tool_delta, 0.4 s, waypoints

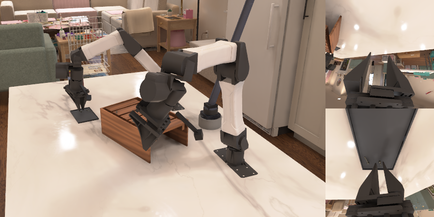R -388 659 1537, -15 97 18, -74 1 -68, 16. L -38 486 882, -56 80 19, -33 0 -95, 45. Camera 1443, 0 40 92, 100 0 0

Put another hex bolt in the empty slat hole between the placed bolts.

R496500486500496449500 L500500500
